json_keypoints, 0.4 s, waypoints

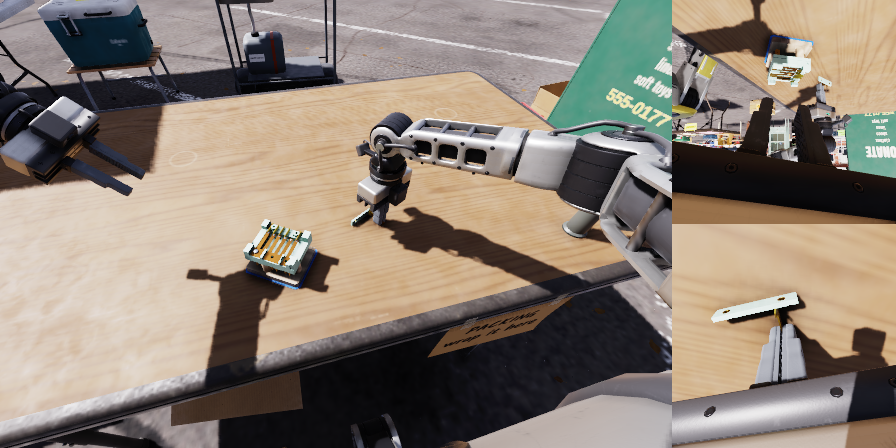R 511 -228 15, -1 -1 -100, 46 -89 0, 0. L 531 200 203, -26 -69 -68, 85 -50 18, 23. Base. Head -15 49. Camera 115 -20 495, 63 -17 -75, -26 -97 0
{"right": {"points": [511.4, -227.5, 134.9, 505.9, -219.4, 14.9, 515.3, -237.5, 15.0]}, "left": {"points": [562.2, 283.1, 284.6, 549.2, 189.6, 207.3, 512.3, 211.2, 199.6]}, "base": [0.0, 0.0, 0.000], "head": [-0.263, 0.855]}

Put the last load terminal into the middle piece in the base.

{"right": {"points": [511.5, -227.7, 140.1, 505.7, -218.8, 20.0, 515.6, -238.0, 20.1]}, "left": {"points": [561.7, 276.7, 284.9, 548.2, 183.1, 207.9, 512.1, 205.6, 199.1]}, "base": [0.0, -0.1, 0.000]}
